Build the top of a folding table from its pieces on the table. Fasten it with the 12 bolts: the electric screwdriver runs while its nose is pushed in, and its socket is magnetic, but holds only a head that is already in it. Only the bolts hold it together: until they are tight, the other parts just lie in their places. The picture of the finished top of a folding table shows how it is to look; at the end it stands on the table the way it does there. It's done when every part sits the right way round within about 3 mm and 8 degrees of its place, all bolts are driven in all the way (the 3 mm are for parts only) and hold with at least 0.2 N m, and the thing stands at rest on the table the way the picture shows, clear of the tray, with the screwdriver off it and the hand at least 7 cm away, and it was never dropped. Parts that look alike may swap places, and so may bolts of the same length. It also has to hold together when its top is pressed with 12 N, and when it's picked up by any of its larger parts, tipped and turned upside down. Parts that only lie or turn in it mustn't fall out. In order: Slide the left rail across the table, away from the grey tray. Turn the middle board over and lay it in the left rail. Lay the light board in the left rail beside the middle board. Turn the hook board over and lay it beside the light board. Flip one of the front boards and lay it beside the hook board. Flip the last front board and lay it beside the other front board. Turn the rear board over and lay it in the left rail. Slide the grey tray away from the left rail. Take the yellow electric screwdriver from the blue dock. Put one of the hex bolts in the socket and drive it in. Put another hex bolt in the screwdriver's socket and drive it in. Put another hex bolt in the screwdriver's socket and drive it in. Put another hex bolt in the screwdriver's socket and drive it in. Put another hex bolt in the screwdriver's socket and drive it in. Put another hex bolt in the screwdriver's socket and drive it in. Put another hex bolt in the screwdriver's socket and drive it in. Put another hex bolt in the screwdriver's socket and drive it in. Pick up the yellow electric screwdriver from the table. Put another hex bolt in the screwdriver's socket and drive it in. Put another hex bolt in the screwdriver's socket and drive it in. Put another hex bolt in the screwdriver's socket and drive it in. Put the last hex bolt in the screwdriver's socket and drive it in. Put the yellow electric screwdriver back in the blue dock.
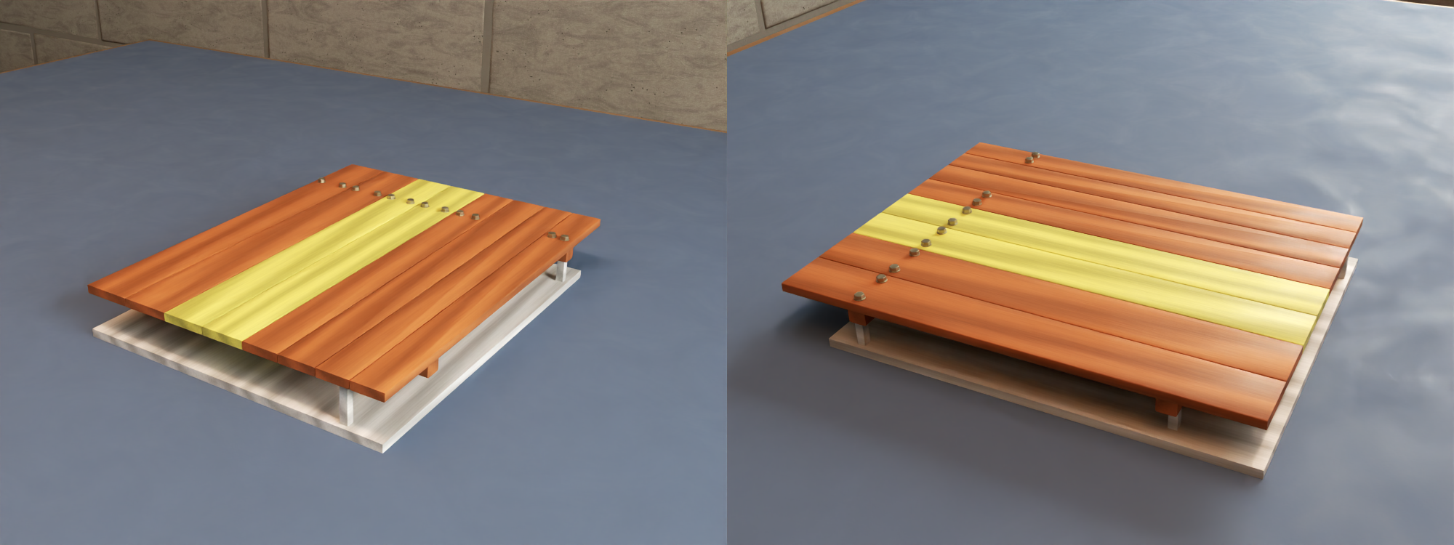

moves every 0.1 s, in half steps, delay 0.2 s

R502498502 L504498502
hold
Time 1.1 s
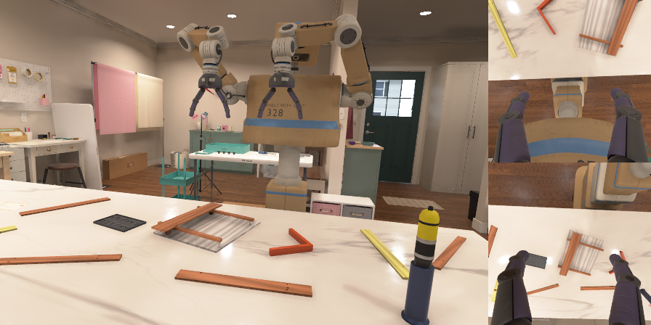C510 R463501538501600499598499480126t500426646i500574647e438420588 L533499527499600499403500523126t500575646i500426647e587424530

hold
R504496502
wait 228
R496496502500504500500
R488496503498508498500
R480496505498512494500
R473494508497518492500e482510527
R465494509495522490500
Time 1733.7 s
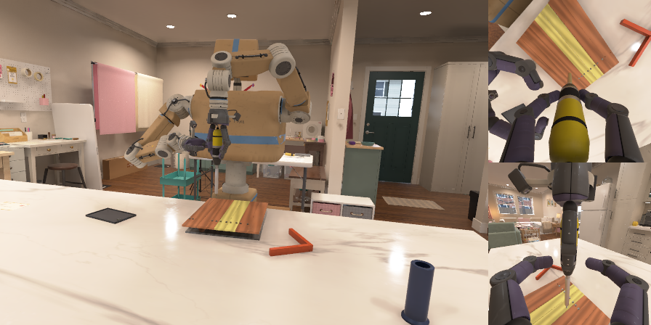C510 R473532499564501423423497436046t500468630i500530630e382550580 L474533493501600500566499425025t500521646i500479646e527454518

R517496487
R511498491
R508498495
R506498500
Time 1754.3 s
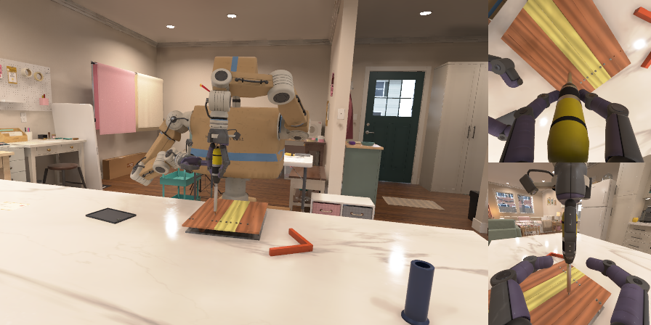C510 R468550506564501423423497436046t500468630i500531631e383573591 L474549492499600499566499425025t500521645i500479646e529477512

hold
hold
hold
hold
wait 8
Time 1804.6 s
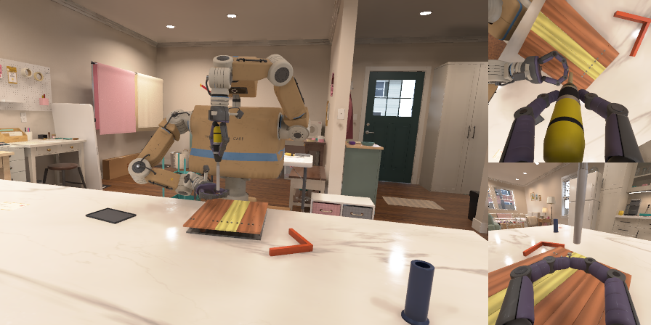C510 R481574498551503414414497449000t500493629i500506630e390565564 L474531495501600500552499415025t500520645i500479646e527460528

hold
L502496502
hold
hold
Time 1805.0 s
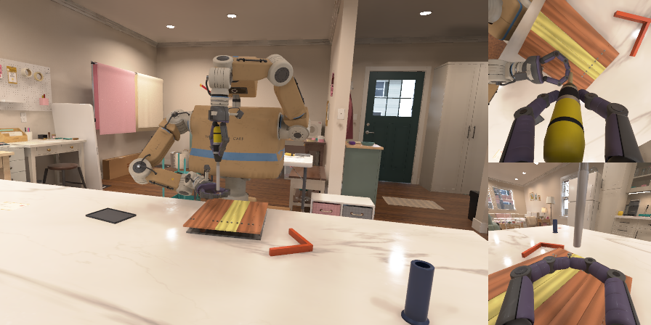C510 R482573497551503414414497449000t500493629i500506630e391565563 L474531495501600500552499415025t500520645i500479646e527460528

hold
hold
hold
Rt500503499
hold
hold
Ri500495497
hold
hold
hold
hold
hold
hold
hold
hold
hold
hold
hold
hold
hold
hold
hold
hold
hold
hold
hold
hold
hold
hold
hold
hold
Li500534482
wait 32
R500496500 L502496504500506500500t500479491
R498494498 L502496504500514500500
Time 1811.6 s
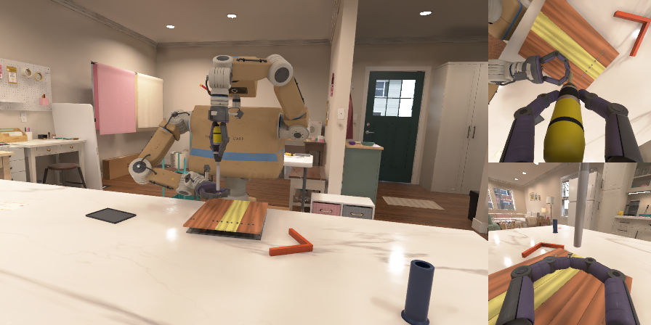C510 R482573497551503414414497449000t500494630i500506630e391565563 L474531495501600500552499415025t500520646i500479646e527460528

R496490496 L502498502500522500500
R496490494 L504498502500530500500
R496492494 L504496504500534500500
R498492498 L504496504500532500500
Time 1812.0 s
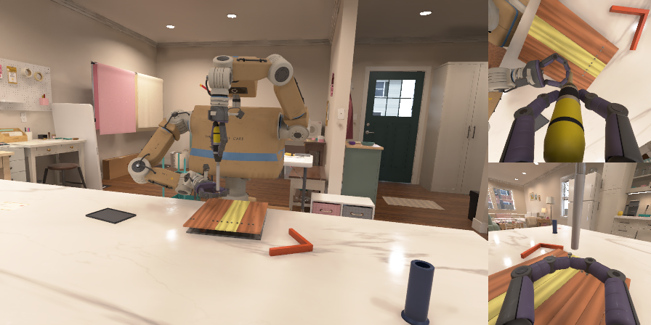C510 R481572496551502414414497449000t500494630i500506630e390564563 L474531495501600500541499409025t500520645i500479646e527460528

R500492500 L504496504500534500500
R500494500 L502496502500534500500
R500496500 L502496502500526500500
L502496504500516502500
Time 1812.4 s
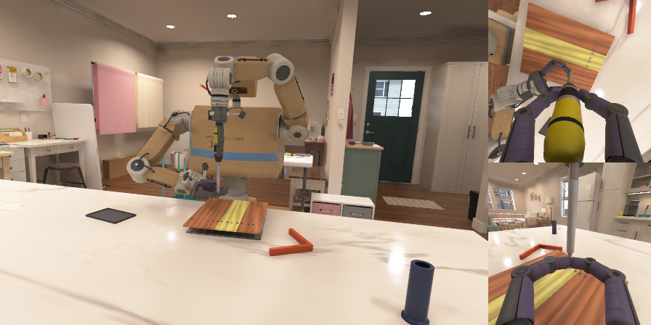C510 R480571495551502414414497449000t500494630i500506630e389563562 L475531496501600500517499401025t500520645i500479646e527459529

L502496504500510502500
hold
hold
hold
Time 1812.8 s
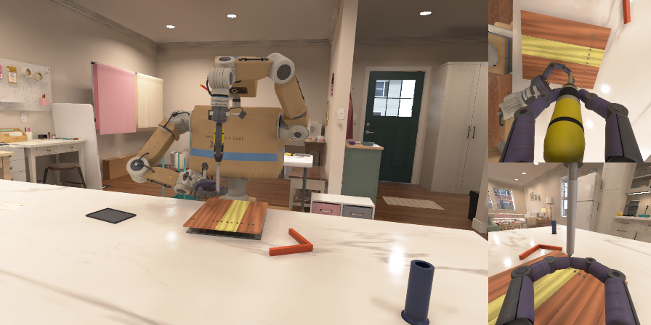C510 R480571495551503414414497449000t500494630i500506630e389563562 L475531497500600500505500400025t500520645i500479646e528458529

Ri500494496
hold
hold
hold
Rt500502499
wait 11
L504498502
L504500502
hold
hold
L502496504500494500500
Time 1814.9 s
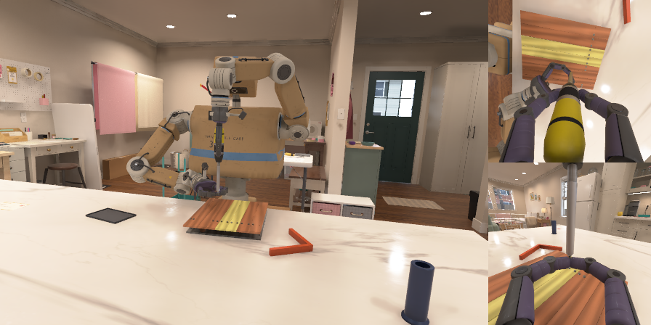C510 R480571495551503414414497449000t500494630i500506630e389563562 L475532497500600500506500400025t500520645i500479646e528458529

L502496504500488500500
L502498502500486500500
L502498502500486500500
L502496502500488500500
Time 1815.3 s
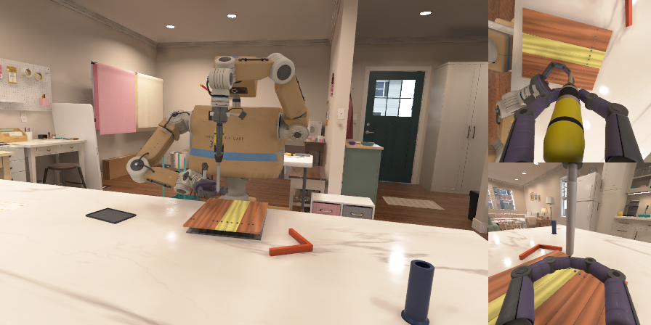C510 R480571495551503414414497449000t500494630i500506630e389563562 L475532497500600500511500401025t500520645i500479646e528458529

L502496502500488500500
L502498502500490500500
L502498502500490500500i500535482
L502496504500492500500
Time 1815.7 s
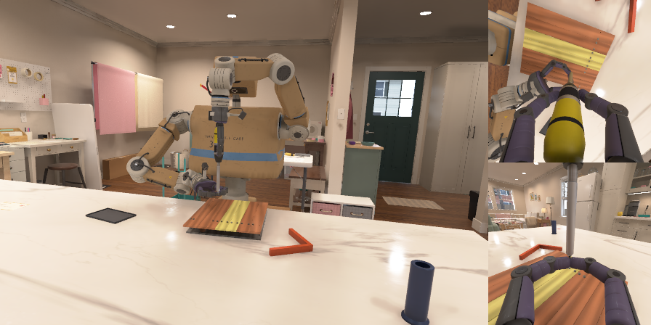C510 R480571495551503414414497449000t500494630i500506630e389563562 L475532496500600500520500402025t500520645i500479646e528459528

L502496504500492500500
L502498502500492500500
L502498502500492500500
L502496502500494500500
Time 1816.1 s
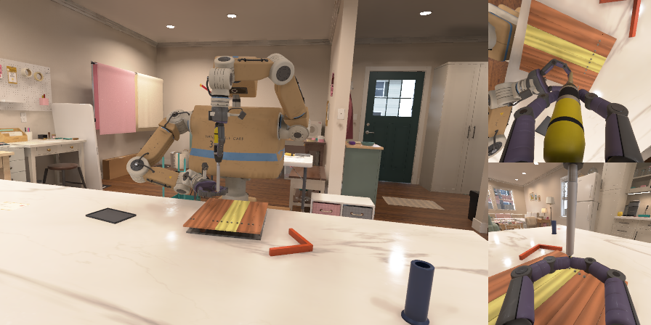C510 R480571495551502414414497449000t500494630i500506630e389563562 L475532496500600500526500403025t500520645i500479646e528459528

L502496504500494500500
L502498504500494500500
L502496502500494500500
L502496502500494500500
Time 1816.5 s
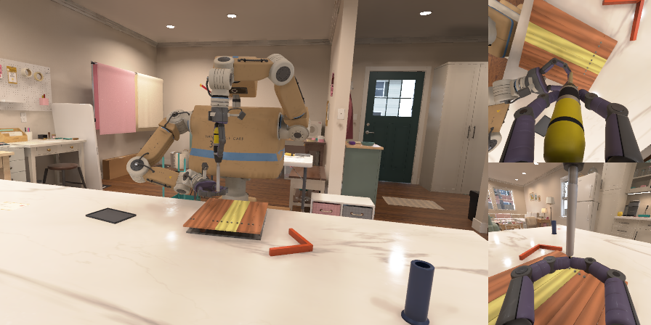C510 R480571495551503414414497449000t500494630i500506630e389563562 L475532496501600500531500405025t500520646i500479646e528460528

L502498502500492500500
L502498502500492500500
L502496502500492500500
L502496504500492500500
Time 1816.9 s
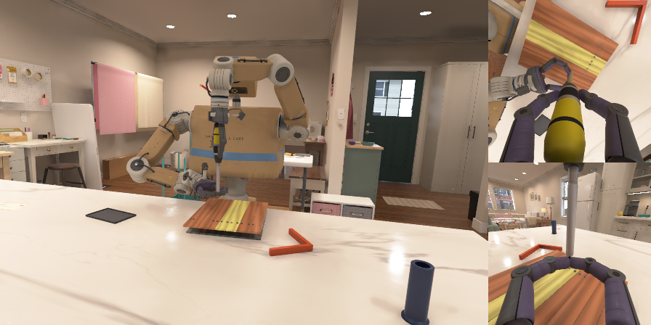C510 R480571495551503414414497449000t500494630i500506630e389563562 L475532496501600500536500407025t500520645i500479646e527460527

L502498504500492500500
L502498502500492500500
L502496502500490500500
L502496502500488500500
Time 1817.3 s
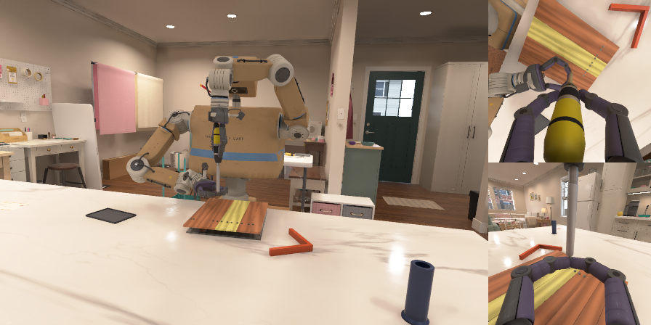C510 R480571495551503414414497449000t500494630i500506630e389563562 L475532496501600500542500409025t500520645i500479646e527460527

L502498502498486500500
L502498504500482500500
L502498504500480500500t500479492
hold
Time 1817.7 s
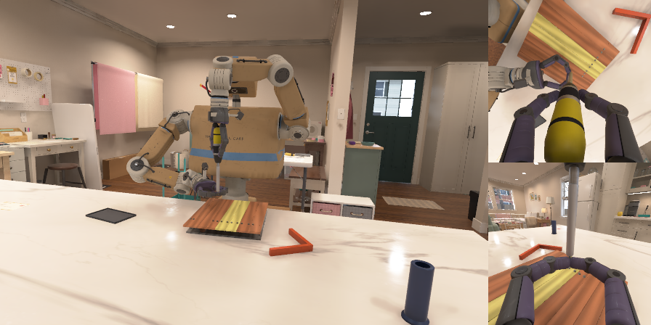C510 R480571495551503414414497449000t500494630i500506630e389563562 L474532495501600499550499414025t500520645i500479646e527461527

L502496502500500500500
L504496502500504500500
Lt500478491
hold
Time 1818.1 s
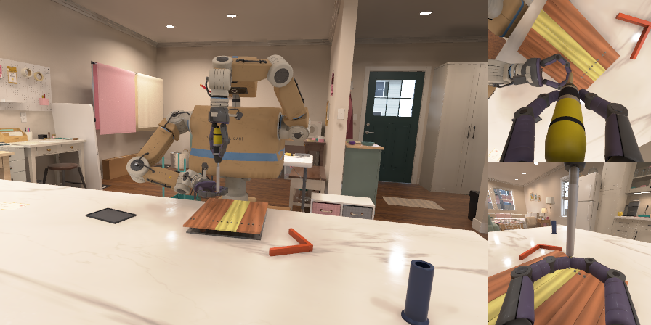C510 R480571495551502414414497449000t500494630i500506630e389563562 L474532495501600500555499417025t500521646i500479646e527461527

hold
Le484530477
hold
Li500534482
L502498504
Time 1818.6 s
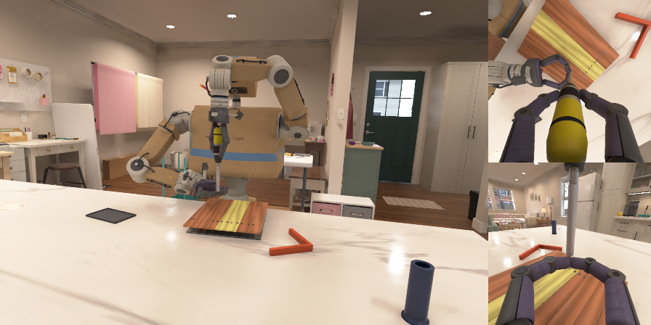C510 R480571495551502414414497449000t500494630i500506630e389563562 L474532495501600499555499416025t500521646i500479646e526463525

hold
hold
hold
hold
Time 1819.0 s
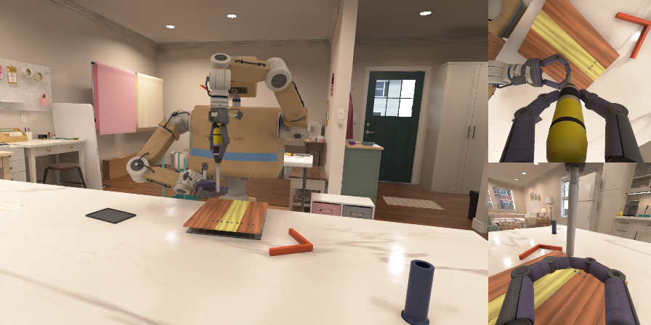C510 R480571495551502414414497449000t500494630i500506630e389563562 L474532495501600499555499416025t500521646i500479646e525464524

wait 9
L502496504
L502494504e498496506
hold
hold
hold
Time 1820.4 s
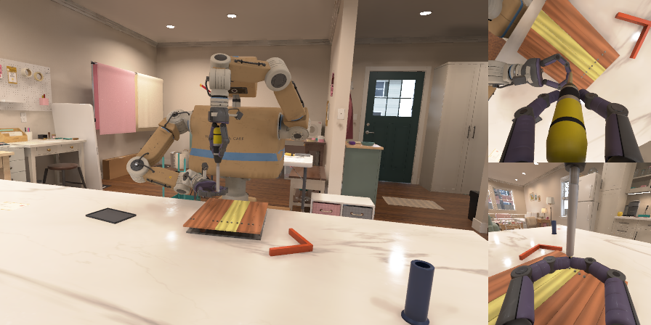C510 R480571495551502414414497449000t500494630i500506630e389563562 L474532495501600499555499416025t500521646i500479646e525464524

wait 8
Rt500502499i500495496
Rt500501500i500498499
Rt500499500i500501500
Rt500497500i500503500
Rt500494500i500505500
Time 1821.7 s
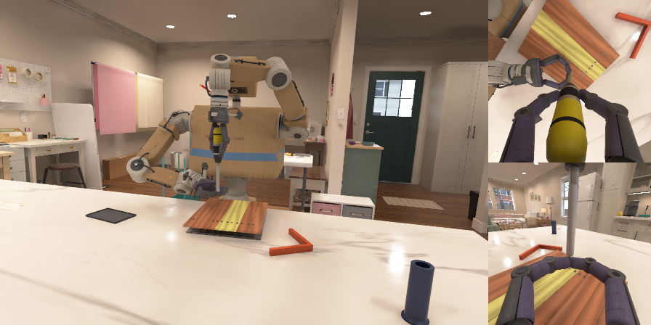C510 R480571495551503414414497449000t500494630i500506630e389563562 L474532495501600499555499416025t500521646i500479646e526464524

Rt500491500i500509500
hold
hold
hold
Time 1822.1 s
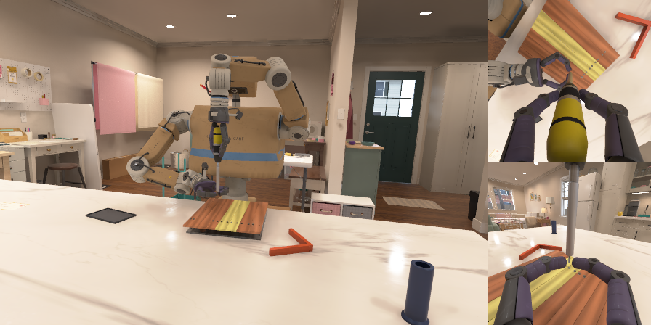C510 R480571495551503414414497449010t500486630i500512630e389563562 L474532495501600500555499416025t500521646i500479646e526464525

hold
R502498502
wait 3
R500498504
R495502510e496498500
R491506519
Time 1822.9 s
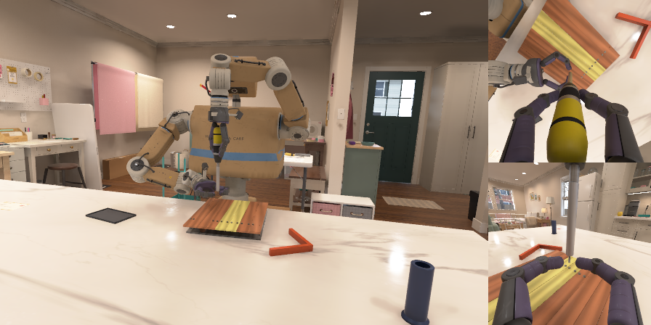C510 R480571495551503414414497449016t500483630i500516630e389563562 L474532495501600500555499416025t500521646i500479646e525464525

R488506523
R490506525
R493504519
L504496502
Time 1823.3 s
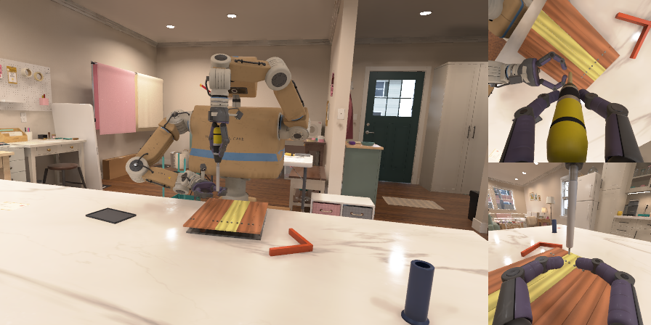C510 R477573499551503414414497449016t500483630i500516630e387563564 L474532495501600500555499416025t500521646i500479646e525464525

hold
hold
hold
hold
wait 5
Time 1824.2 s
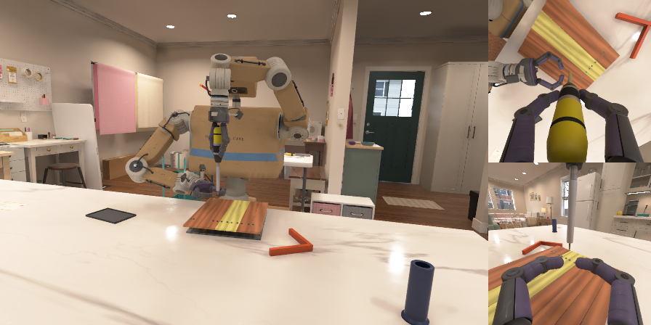C510 R477573500551503414414497449016t500483630i500516630e387564566 L474532495501600500555499416025t500521646i500479646e526464525

hold
hold
hold
hold
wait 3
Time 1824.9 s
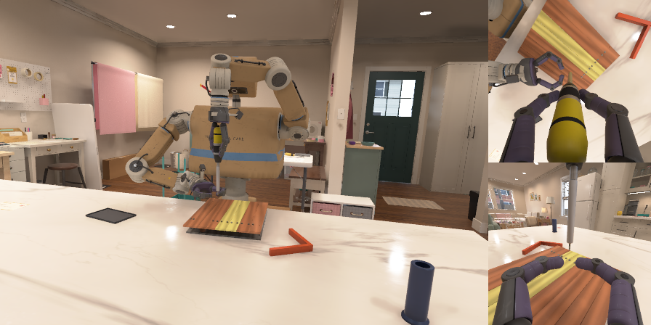C510 R477573500551503414414497449016t500483630i500516630e387564566 L474532495501600500555499416025t500521646i500479646e526464525

hold
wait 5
R500498502
R494498504 L510498499500496500500e506496500
R484496507 L518502493500492500500
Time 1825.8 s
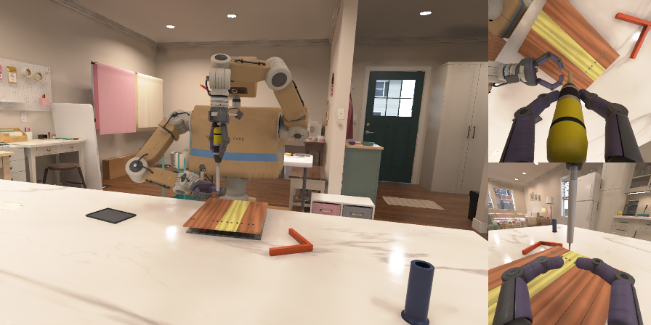C510 R477573500551503414414497449016t500483630i500516630e387564566 L474532495501600500555499416025t500521646i500479646e526464525

R473496510 L529506486500486502500e525496488
R459500511 L539510479500480502500
R447498514e451474522 L550510472500476502500e543494483
R439496517 L556512468500472500500e545492485
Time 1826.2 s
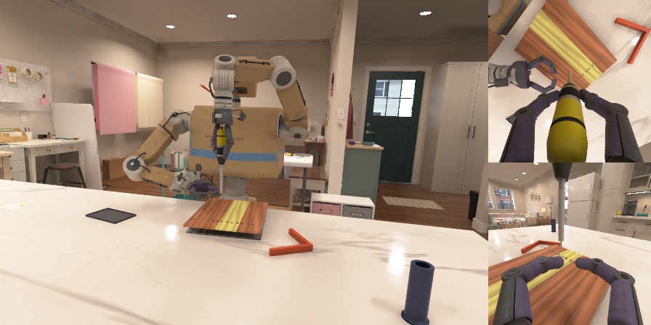C510 R473573501551503414414497449016t500483630i500516630e383563568 L477533493501600500560499420025t500521646i500479646e529463523

R441498518 L560514465500470500500
R451498516 L558516466500470502500
R465498511 L559516463500468502500
R478498506 L560516465500470500500
